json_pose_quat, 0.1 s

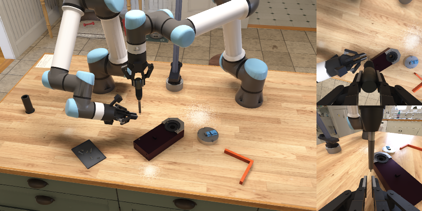R 416 -151 119, -45 78 -44, 87 50 0, 10. L 399 -114 304, 0 -1 -100, -28 96 -1, 30. Camera 1408 142 1025, -76 -13 -64, -16 99 -1
{"right": {"position": [0.416, -0.151, 0.119], "rotation": [0.459, -0.426, -0.734, -0.263], "gripper": 0.010}, "left": {"position": [0.399, -0.114, 0.304], "rotation": [0.000, -0.141, 0.990, -0.004], "gripper": 0.030}}

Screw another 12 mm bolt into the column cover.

{"right": {"position": [0.426, -0.170, 0.129], "rotation": [0.459, -0.425, -0.735, -0.263]}, "left": {"position": [0.409, -0.087, 0.298], "rotation": [0.000, -0.067, 0.998, -0.003], "gripper": 0.000}}
